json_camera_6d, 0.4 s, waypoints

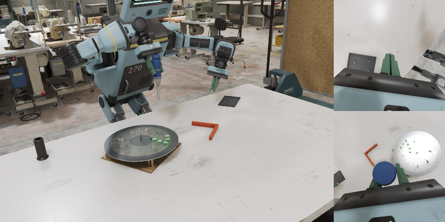R -42 -175 1296, 38 92 0, -74 30 -60, 34. L 256 -120 1643, -28 96 7, -89 -29 34, 2. Base. Camera 645, -6 -92 -39
{"right": {"position": [-0.042, -0.175, 1.296], "rotation": [0.554, -0.233, -0.799, -0.739, 0.304, -0.601], "gripper": 0.034}, "left": {"position": [0.256, -0.120, 1.643], "rotation": [-0.349, -0.033, -0.937, -0.894, -0.288, 0.343], "gripper": 0.002}, "base": [0.000, 0.000, 0.000]}

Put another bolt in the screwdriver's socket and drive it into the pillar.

{"right": {"position": [0.029, -0.222, 1.342], "rotation": [0.551, -0.238, -0.800, -0.740, 0.304, -0.600], "gripper": 0.000}, "left": {"position": [0.199, -0.120, 1.571], "rotation": [-0.447, -0.558, -0.699, -0.693, -0.278, 0.665], "gripper": 0.000}, "base": [0.000, 0.000, 0.000]}
